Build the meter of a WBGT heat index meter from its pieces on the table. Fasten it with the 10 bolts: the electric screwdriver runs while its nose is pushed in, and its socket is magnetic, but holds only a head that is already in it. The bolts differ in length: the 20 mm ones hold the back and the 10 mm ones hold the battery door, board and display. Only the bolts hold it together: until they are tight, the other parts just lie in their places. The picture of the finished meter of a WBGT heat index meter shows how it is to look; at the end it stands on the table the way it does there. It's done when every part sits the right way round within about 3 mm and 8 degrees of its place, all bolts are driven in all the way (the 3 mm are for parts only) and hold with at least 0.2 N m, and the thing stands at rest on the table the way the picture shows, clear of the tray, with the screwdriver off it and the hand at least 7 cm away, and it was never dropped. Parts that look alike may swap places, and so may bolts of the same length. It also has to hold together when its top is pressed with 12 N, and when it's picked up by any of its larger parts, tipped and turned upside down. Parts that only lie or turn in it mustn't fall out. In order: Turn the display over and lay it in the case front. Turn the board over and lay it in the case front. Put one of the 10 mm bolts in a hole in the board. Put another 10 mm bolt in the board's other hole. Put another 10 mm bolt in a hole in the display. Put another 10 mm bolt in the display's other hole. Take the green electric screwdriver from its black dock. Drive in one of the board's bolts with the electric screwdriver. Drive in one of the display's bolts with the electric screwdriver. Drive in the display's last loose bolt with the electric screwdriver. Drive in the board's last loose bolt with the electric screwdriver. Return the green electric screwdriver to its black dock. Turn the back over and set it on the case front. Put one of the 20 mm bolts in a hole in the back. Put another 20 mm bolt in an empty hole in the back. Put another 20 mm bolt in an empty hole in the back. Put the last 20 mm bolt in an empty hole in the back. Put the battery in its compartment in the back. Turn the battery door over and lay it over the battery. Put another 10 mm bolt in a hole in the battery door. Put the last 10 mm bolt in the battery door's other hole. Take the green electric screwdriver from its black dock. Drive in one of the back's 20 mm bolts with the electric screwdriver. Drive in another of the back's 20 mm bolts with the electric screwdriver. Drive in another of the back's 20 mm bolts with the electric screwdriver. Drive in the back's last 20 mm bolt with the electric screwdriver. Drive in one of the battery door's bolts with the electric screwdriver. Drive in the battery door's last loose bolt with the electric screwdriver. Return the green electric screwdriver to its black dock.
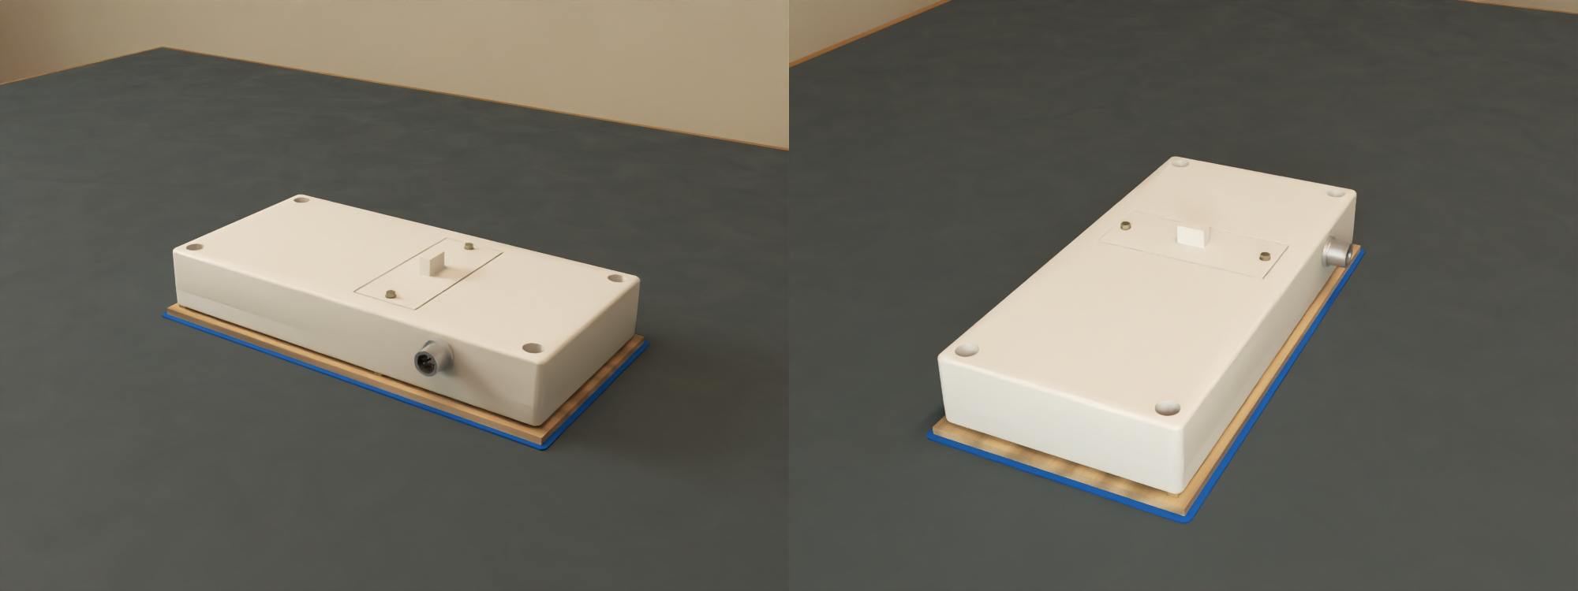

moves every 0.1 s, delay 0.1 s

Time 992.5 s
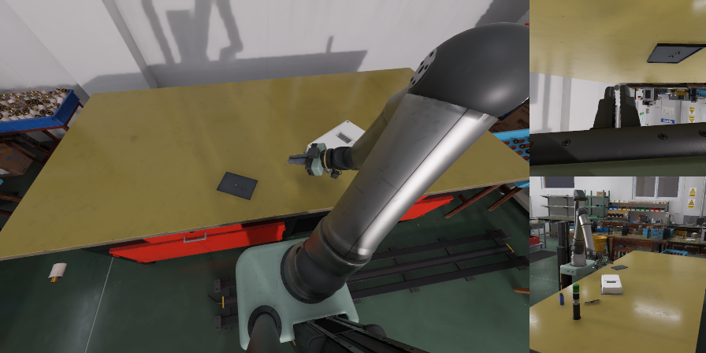C556 R524635359419547535466512407006e556527300

B500436500
B499440500
B499445500
B500451500
B500459499
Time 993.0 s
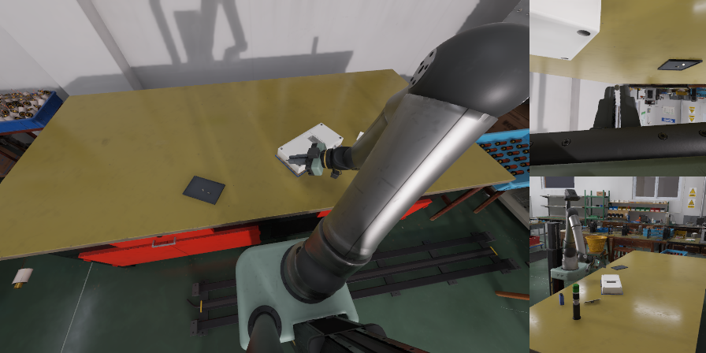C556 R524635359419547535466512407006e553527300

B500467499
B500476500
B500486500
hold
hold
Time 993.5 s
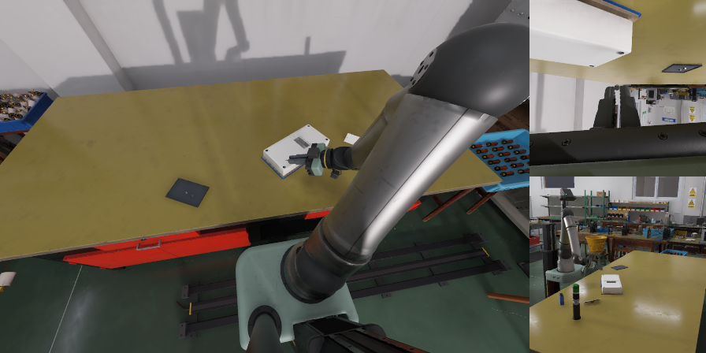C556 R524635359419547535466512407006e556527300

hold
hold
hold
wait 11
R502500506496501498500
R506500515490503496500
